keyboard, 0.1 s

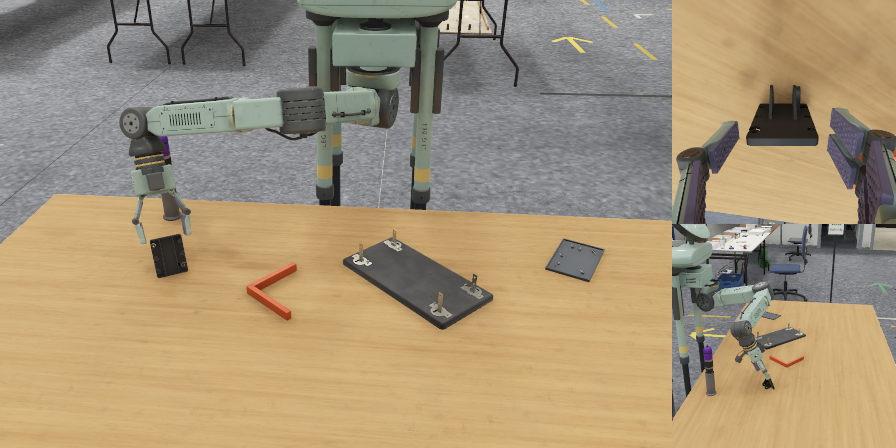R -386 702 1191, 16 92 -36, 92 0 40, 84. Base. Camera 788, 0 50 87, 100 1 0

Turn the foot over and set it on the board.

> d1 f5 s2
